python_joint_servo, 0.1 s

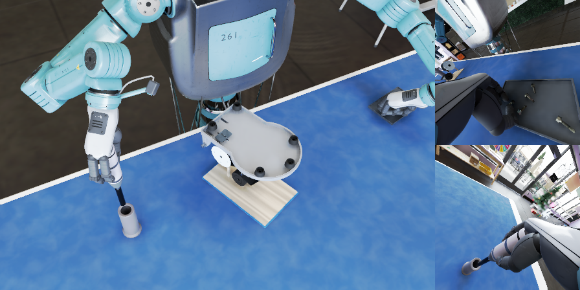R joints 22 62 14 133 45 -116 58, 405 -446 265, 0 0 -100, 76 -64 0, 28, tips 15 27 124, 24 70 126, 6 70 125. L joints 46 53 -47 67 92 -102 -116, 383 411 -2, -14 10 -99, 56 83 1, 4, tips 18 -33 106, 18 -60 107, 7 -43 74. Torso joints 273. Base. Camera 963 -477 980, -56 28 -78, 44 90 0
right.servo_j([0.387, 1.079, 0.249, 2.314, 0.791, -2.020, 1.014])
right.gripper.move(0.028)
right.move_thumb(0.015, 0.027, 0.124)
right.move_index(0.024, 0.070, 0.126)
right.move_middle(0.006, 0.070, 0.125)
left.servo_j([0.811, 0.925, -0.826, 1.163, 1.612, -1.781, -2.023])
left.gripper.move(0.004)
left.move_thumb(0.018, -0.033, 0.106)
left.move_index(0.018, -0.060, 0.107)
left.move_middle(0.007, -0.043, 0.074)
torso.move(0.273)
base.move(0.000, 0.000, 0.000)

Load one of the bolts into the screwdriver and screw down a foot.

right.servo_j([0.393, 1.081, 0.247, 2.315, 0.795, -2.024, 1.014])
right.gripper.move(0.013)
right.move_thumb(0.017, 0.045, 0.119)
right.move_index(0.023, 0.061, 0.123)
right.move_middle(0.006, 0.062, 0.122)
left.servo_j([0.810, 0.925, -0.825, 1.164, 1.613, -1.782, -2.022])
left.move_thumb(0.017, -0.033, 0.106)
left.move_index(0.018, -0.061, 0.108)
